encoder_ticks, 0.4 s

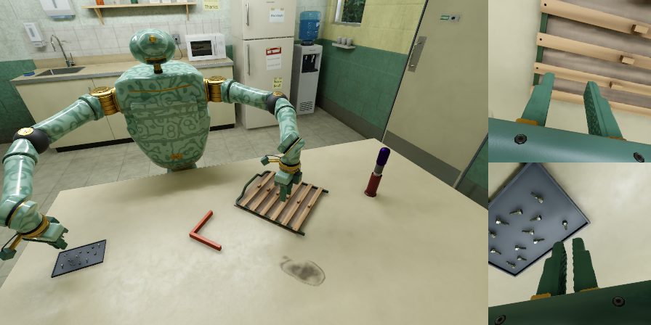R joints 94 43 -102 58 -115 106 1, 557 -388 55, -26 0 -97, -34 -94 9, 9. L joints 97 48 -93 65 123 -101 90, 599 389 114, -2 -1 -100, -66 75 0, 34. Torso joints 258. Base. Camera 1193 99 692, -81 19 -55, 25 97 -3
3115,2533,893,2706,736,3250,2062,9,3152,2590,988,2791,3447,898,3076,34,258,0,0,2048

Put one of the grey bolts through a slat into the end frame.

3095,2528,898,2700,738,3232,2071,9,3152,2590,988,2791,3447,898,3075,34,258,0,0,2048
